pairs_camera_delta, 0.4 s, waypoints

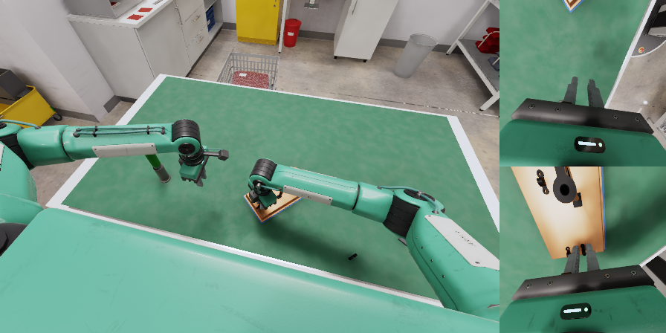R 43 141 784, 0 58 82, 53 69 -49, 14. L -164 45 700, -1 58 82, -24 79 -56, 21. Base. Camera 772, 0 -57 -82

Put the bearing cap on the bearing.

R: position x=+0 y=+0 z=+0 rotation rx=+0.1 ry=+0.0 rz=+0.0 grip=+1 | L: position x=+14 y=-1 z=-6 rotation rx=-0.3 ry=-0.4 rz=-2.8
